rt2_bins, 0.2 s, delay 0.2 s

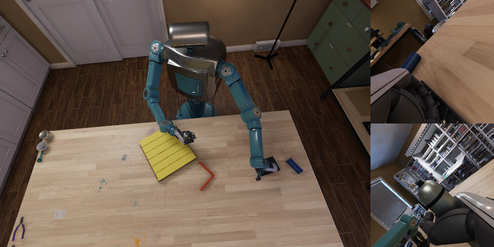R 487 222 201, -55 83 0, 83 55 -2, 0, tips 35 63 103, 20 37 69, 6 36 68. L 441 700 -2, -2 4 -100, 46 -89 -4, 0, tips 18 -40 106, 19 -54 108, 6 -43 74. Base. Camera 850 386 1157, -38 -25 -89, -44 90 -6

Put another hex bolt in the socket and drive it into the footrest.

0 128 128 128 128 128 128 255 128 128 128 128 128 128 128 128 128 128 128 128 128 128 128 255 128 127 128 128 129 128 128 128 126 128 128 128
